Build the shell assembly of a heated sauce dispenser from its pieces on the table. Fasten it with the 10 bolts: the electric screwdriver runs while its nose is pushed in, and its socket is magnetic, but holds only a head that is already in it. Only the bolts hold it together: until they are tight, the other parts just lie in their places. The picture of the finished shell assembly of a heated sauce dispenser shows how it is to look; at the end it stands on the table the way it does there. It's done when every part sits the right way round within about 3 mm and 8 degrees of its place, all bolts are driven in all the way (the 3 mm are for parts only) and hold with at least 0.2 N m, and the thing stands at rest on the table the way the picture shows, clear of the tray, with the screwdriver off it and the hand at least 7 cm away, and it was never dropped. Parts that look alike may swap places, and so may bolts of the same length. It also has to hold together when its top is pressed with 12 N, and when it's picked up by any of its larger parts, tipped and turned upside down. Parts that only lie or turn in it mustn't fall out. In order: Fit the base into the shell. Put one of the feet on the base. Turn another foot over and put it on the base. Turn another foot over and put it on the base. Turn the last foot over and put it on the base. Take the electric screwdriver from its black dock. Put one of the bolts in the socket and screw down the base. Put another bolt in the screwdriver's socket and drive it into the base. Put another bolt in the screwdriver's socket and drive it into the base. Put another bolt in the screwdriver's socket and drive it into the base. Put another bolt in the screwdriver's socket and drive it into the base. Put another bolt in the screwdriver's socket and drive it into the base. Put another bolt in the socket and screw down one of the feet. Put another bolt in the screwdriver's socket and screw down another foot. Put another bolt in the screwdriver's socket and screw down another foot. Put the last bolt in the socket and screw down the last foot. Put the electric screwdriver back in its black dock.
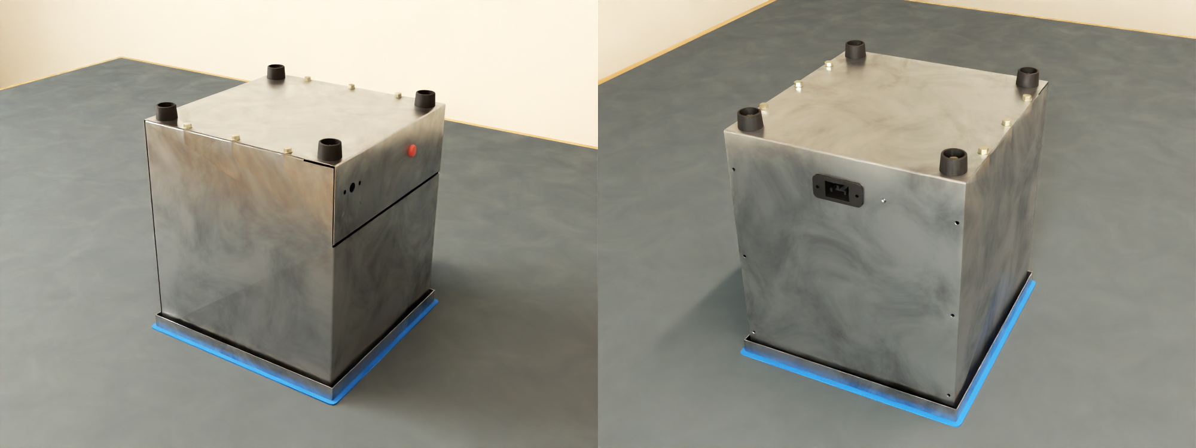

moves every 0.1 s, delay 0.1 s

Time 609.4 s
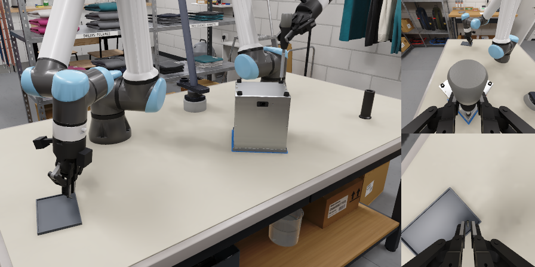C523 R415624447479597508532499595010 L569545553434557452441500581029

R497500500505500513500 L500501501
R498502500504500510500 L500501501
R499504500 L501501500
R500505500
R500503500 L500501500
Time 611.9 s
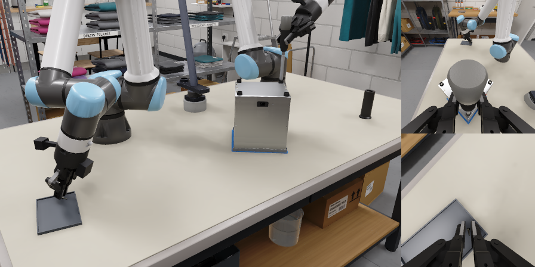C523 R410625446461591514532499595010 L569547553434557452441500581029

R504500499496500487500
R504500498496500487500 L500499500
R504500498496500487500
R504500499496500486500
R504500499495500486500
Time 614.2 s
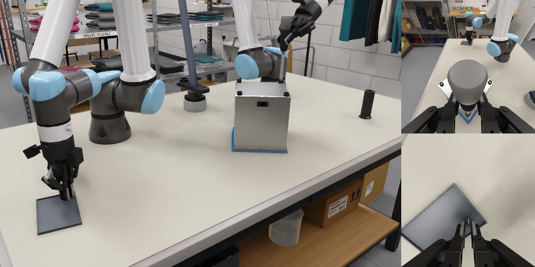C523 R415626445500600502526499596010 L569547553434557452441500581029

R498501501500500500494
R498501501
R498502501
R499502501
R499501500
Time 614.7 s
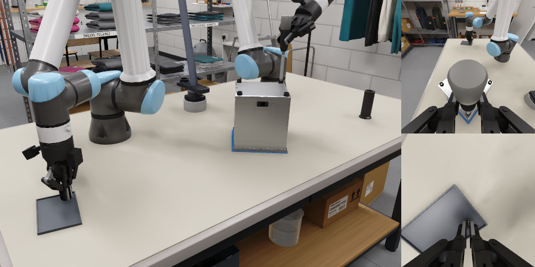C523 R414627445500600501526499597005 L569547553434557452441500581029

hold
hold
hold
hold
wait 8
R500500500500500500495
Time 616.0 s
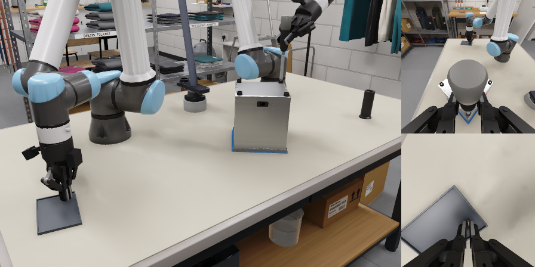C523 R414627445500600501526499597005 L569547553434557452441500581029

L500500499
L499500498
hold
hold
L501501500
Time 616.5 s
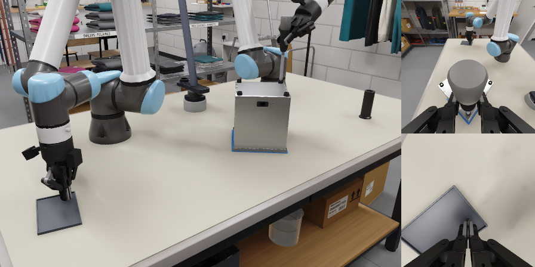C523 R414627445500600501526499597002 L569547553434557452441500581029

L501502500
hold
L500501500
L501501500
R500499500
R500498500 L501501500
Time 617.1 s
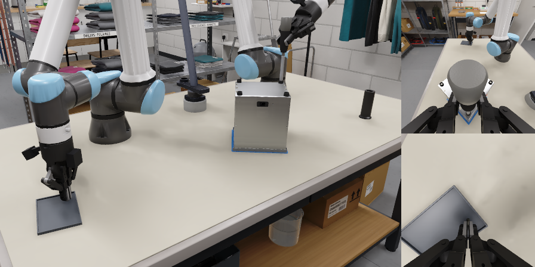C523 R414627445500600501526499597002 L569548553434557451441500581029

R500497500 L501501501
R501490500 L500501501
R501481500 L499501501
R510473505502501502500 L498501501
R524471514505504505500 L497501500
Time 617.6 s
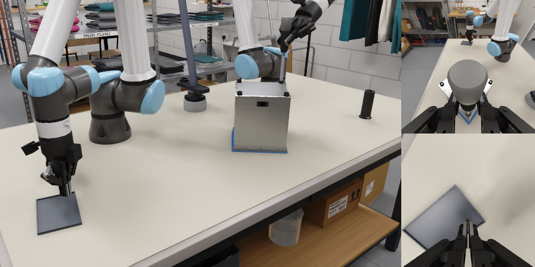C523 R414622445500600501526499597002 L569548553434557451441501581029

R535472520508506509500 L498501499
R540478521511507511500 L499500498
R540483521512507512500 L501500498
R538486520512508512500
R535486519512508512500 L502500500
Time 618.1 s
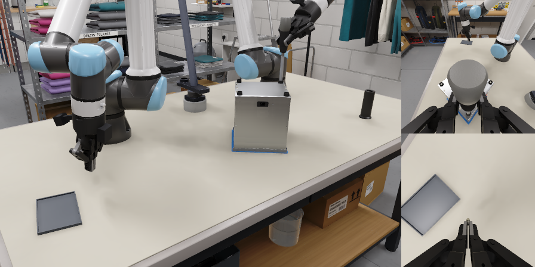C523 R431609454484597516537491593002 L569548552434558452441500581029

R533487518512508511500 L502500501
R533487517512508512500 L501500501
R533488516512508512500 L499501500
R533489517512509512500 L499502500
R532490517512509512500 L499503500
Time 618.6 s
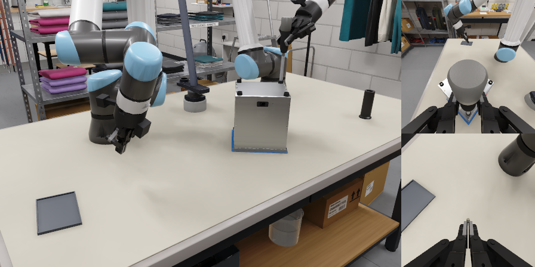C523 R449602463467586538552484584002 L569548552434557452441500581029

R531489517512509512500 L500503500
R530489516512508512500 L500503500
R530489516513508513500 L501503500
R530489515513509513500 L501503499
R530490515512509512500 L500503499
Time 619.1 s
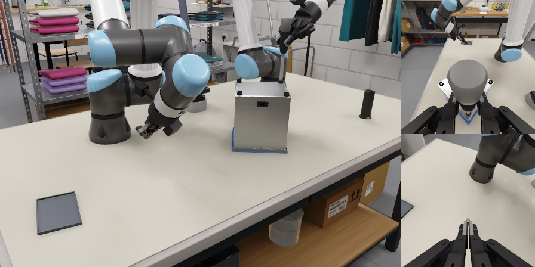C523 R466595472456568559568482572002 L569548553434557452441500581029

R531491517512509512500
R532490518512509513500
R534488517512509513500
R535486518513509513500
R535486518513509513500 L500503500
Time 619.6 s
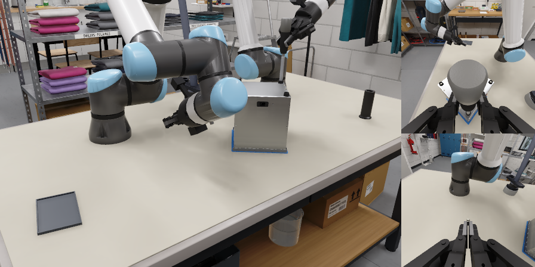C523 R483589481454544577581486557002 L569549552434557452441500581029

R538486519512509512500
R542486519512509512500
R542486521511509512500
R542486524511508512500
R534488528509506509500
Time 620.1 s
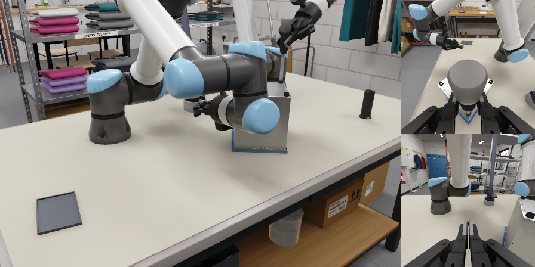C523 R504581490459517589590496542002 L569549552434557452441500581029

R521493530506504505500
R509496528503503502500
R501499522
R497500513
hold
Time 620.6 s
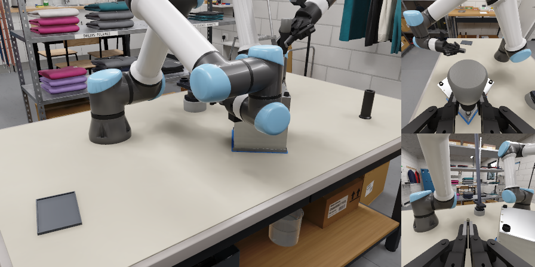C523 R514577505463506593593500537002 L569549552434557452441500581029

R500500500
hold
hold
hold
hold
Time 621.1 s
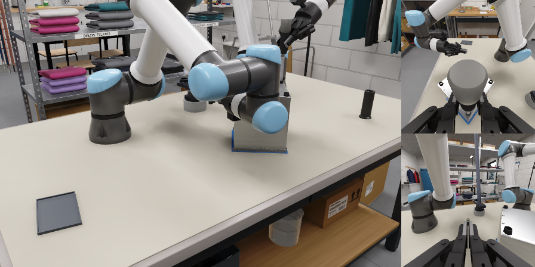C523 R513577506464506593593500536002 L569549553434557452441500581029

L500503500
L500504500
hold
hold
L500503500
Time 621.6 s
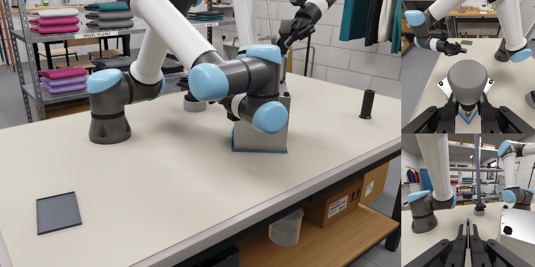C523 R513577506464506593593500536002 L569549553434557452441500581029

hold
hold
hold
L500503500
hold
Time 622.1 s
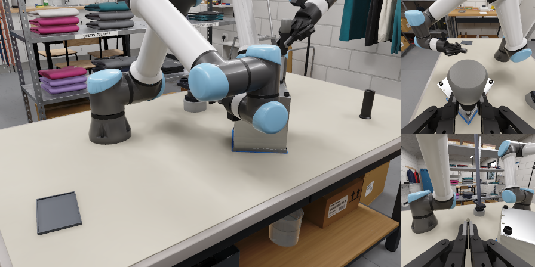C523 R513577506464506593593500536002 L569549553434557452441500581029

L500504500
hold
hold
L499503500
hold
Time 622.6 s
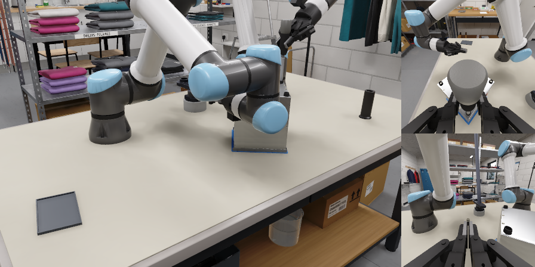C523 R513577506464506593593500536002 L569550553434557451441500581029

hold
hold
hold
hold
hold
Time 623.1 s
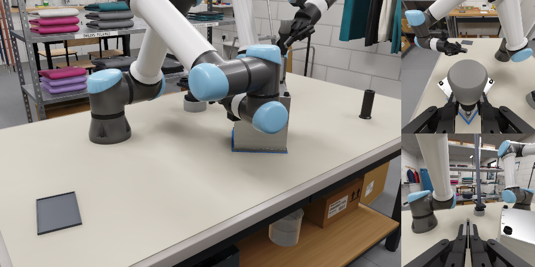C523 R513577506464506593593500536002 L569550553434557451441500581029

hold
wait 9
L500498499
L500487498
L492479492
L478476482
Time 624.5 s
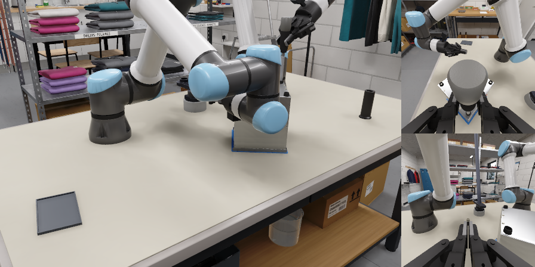C523 R513577506464506593593500536002 L569546552434557452441500581029

L467482474
L463488469
L463492468
L463493470
L462495470
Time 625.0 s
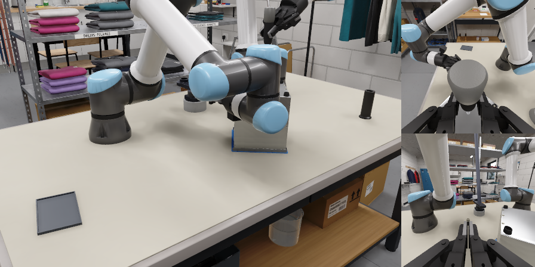C523 R513577506464506593593500537002 L551539537434558453441500581029

L462497470
L462497469
L461495469
L462494470
L461496470
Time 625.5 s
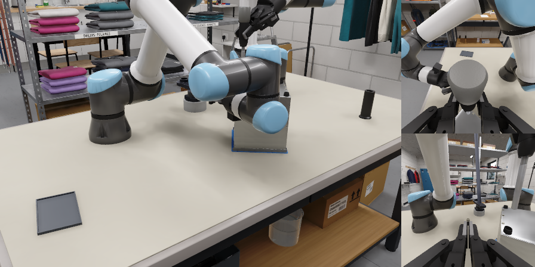C523 R513577506464506593593500536002 L529537521434558453441500581029

L463498471
L469499475
L477501481
L486505489
L493507496
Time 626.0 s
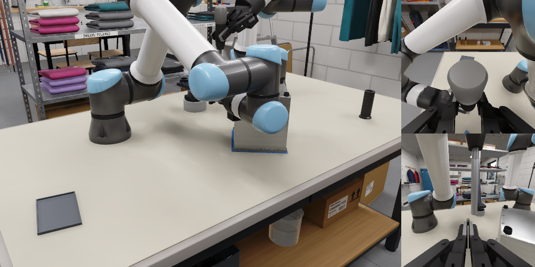C523 R513577506464506593593500536002 L513537508434558452441500581029

L497505499
L499503500
L500502500
L501502500
R500499501 L500502500
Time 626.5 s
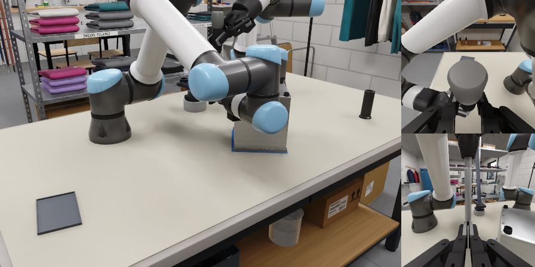C523 R513577506464506593593500536002 L511540507434557452441500581029

L500502500
hold
R500499500
hold
hold
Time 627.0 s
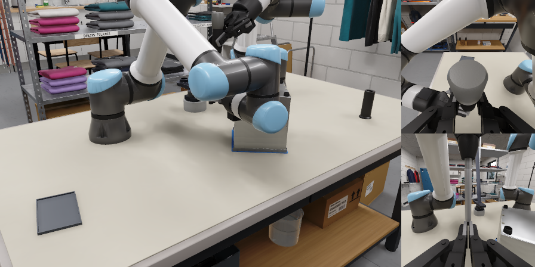C523 R513577506464506593593500536002 L511540508434557452441500581029

hold
hold
hold
hold
hold
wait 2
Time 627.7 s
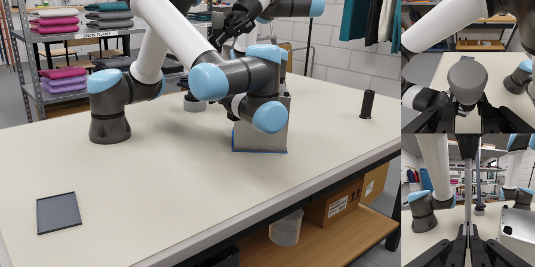C523 R513577506464506593593500536002 L511540508434557452441500581029

hold
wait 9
L500503500
L500504500
L500504500
L500504499
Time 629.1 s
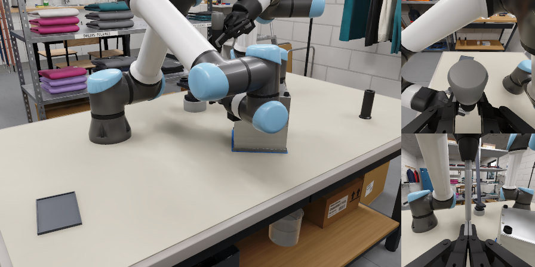C523 R513577505464506593593500536000 L511541508433557452441499581029

hold
hold
hold
L500501499
L500499499
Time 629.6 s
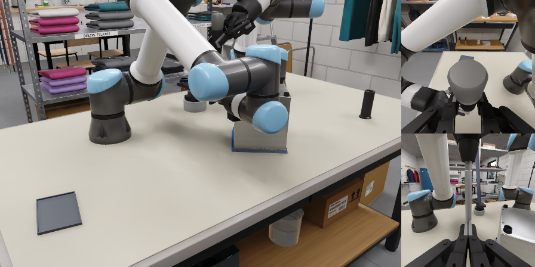C523 R513577505464506593593500536000 L511541508434557452441499581029

L500499499
L500500499
L500500499
hold
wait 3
R500500501500500500514
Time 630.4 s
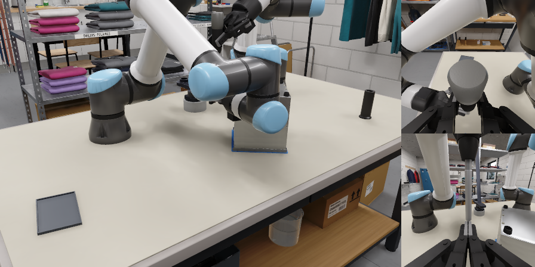C523 R513577506464506593593500536000 L511540508434558452441499581029

R500500501500500500504 L500500499
L500499499
R500500500
L500498500
hold
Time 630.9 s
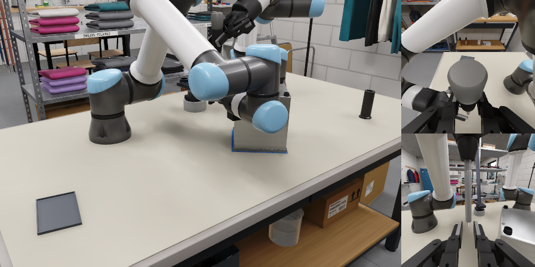C523 R513577506464506593593500536020 L511540508434557452441500581029

R500500498 L501497500
R499499491 L505490503
R495497484 L511484507
R481492484 L525490516
R466487489 L537503523
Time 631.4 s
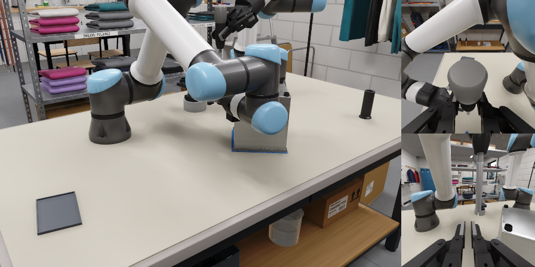C523 R511576501464506593593500536010 L515536510434557451441500581029

R458484493 L537510524
R456485495 L529513519
R455485495 L518514511
R456486495 L507513504
R461487496 L501509501
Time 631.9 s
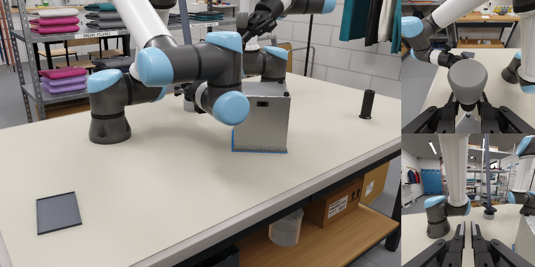C523 R488568498464506593593500536010 L530542519434557451441500581029

R469490498
R476493498 L500500500
R482495499
R490497499
hold
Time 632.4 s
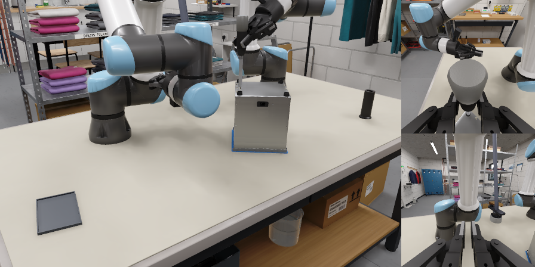C523 R474564497464506593593500536010 L530543519434557452441500581029

hold
hold
hold
hold
hold
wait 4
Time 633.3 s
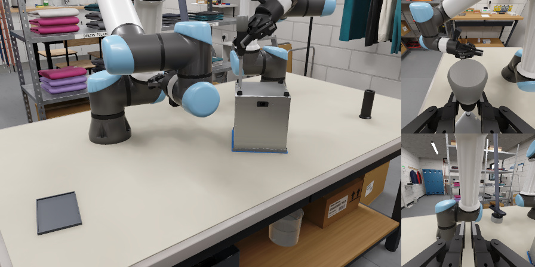C523 R474564497464506593593500536010 L530543519434557452441500581029

hold
hold
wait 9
L500501500
L500502499
L500503499
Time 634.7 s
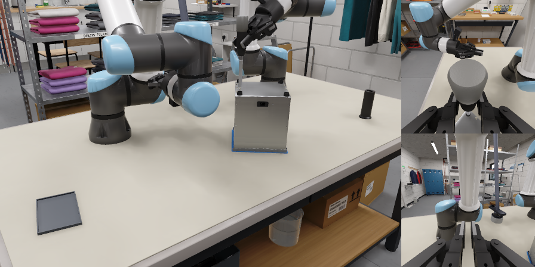C523 R474564497464506593593500536010 L530544519434557452441500581029

L499503500
L499503500
hold
L500501500
L500501500
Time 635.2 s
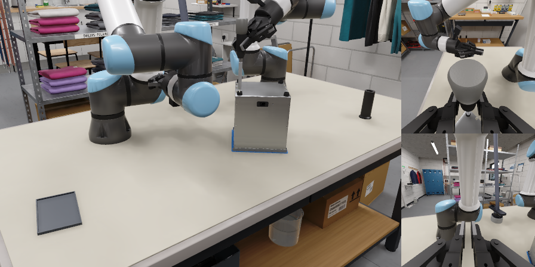C523 R474564497464506593593500536010 L530545519434557452441500581029

L501501500
hold
L501500500
hold
L500501500
L500501500
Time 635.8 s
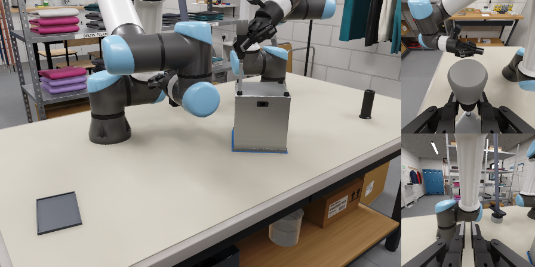C523 R474564497464506593593500536010 L530546519434557452441500581029

L500501500
L500501501
L500501501
hold
hold
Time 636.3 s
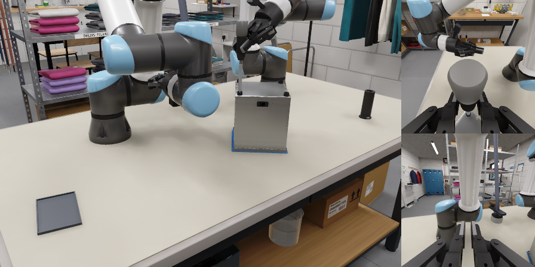C523 R474564497464506593593500536010 L530547519434557452441500581029

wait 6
L500500500
L500501500
L500502500
L500502499
hold
L501501500
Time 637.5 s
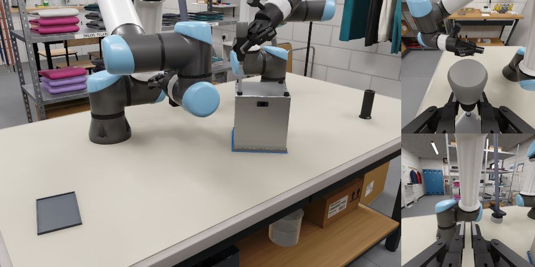C523 R474564497464506593593500536010 L530548518434557452441500581029

L501501500
L501501500
L501501500
L501501501
L500501501
L499501501
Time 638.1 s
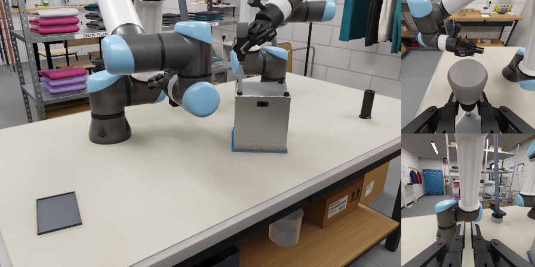C523 R474564497464506593593500536010 L530548519433556451441500581029

L498501500
L498501499
L499501498
L500501498
L501500499
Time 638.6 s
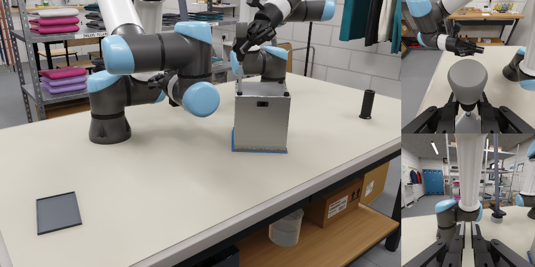C523 R474564497464506593593500536010 L529548518434558452441500581029

L502500500
L502500501
L501500501
L499501500
hold
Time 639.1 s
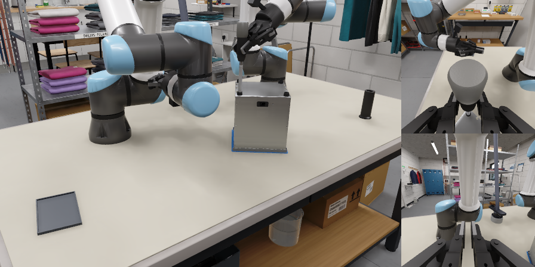C523 R474564497464506593593500536010 L530548518433557452441500581029

L499503500
L499504500
L499504499
L500504499
hold
